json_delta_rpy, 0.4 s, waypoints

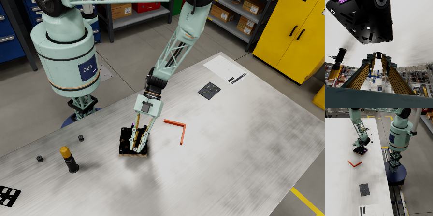R 586 -201 102, 16 -76 -63, 98 18 3, 23. Base. Camera 876 -629 1011, -26 59 -76, 86 50 9

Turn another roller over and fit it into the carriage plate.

{"arm": {"position": {"x": 16.1, "y": 31.1, "z": -1.5}, "rotation": {"roll": -16.0, "pitch": -1.8, "yaw": 9.9}, "grip": 0.05}, "base": {"forward": 0.1, "left": 0.0, "turn_left": 0.0}}
